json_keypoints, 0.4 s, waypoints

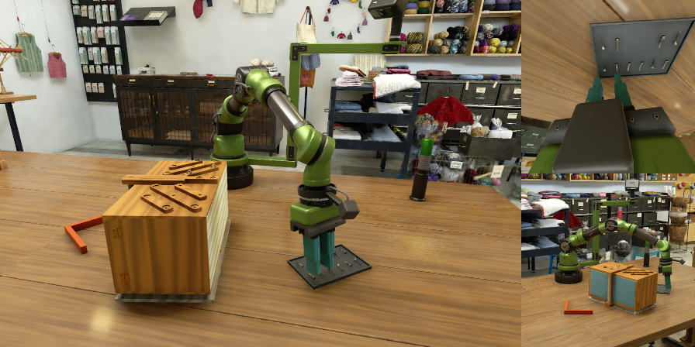R 499 332 44, 10 11 -99, -73 69 0, 24. Camera 1021 324 400, -93 -19 -33, -21 98 1
{"arm": {"points": [486.9, 319.6, 163.2, 514.8, 317.3, 44.4, 482.8, 347.7, 44.5]}}

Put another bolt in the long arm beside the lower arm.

{"arm": {"points": [489.6, 316.1, 140.8, 512.8, 318.3, 22.1, 490.3, 339.6, 22.1]}}
